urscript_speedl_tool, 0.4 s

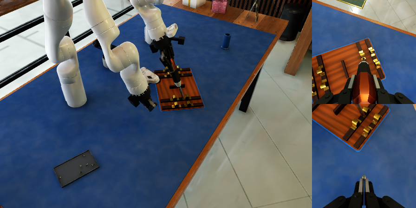R -29 748 757, 25 94 24, 68 0 -73, 2. L 68 668 935, 37 91 -15, -24 -6 -97, 30. Camera 1617, 0 70 72, 100 0 0

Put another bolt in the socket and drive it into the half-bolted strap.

speedl(in_tool([0.000, 0.000, 0.000, 0.00, 0.00, 0.00]), a=5) # right
rq_move(255) # right
speedl(in_tool([-0.105, -0.018, 0.001, -0.09, 0.53, -0.01]), a=5) # left
rq_move(254) # left
